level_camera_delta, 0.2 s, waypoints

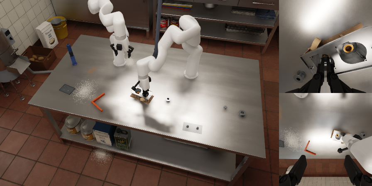R -163 1031 1258, 0 100 0, 96 0 -28, 89. L -13 1322 1155, 7 99 -13, -54 14 83, 5. Camera 2156, -3 76 65, 100 4 0

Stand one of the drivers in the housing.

R500500500 L500504500502500500495
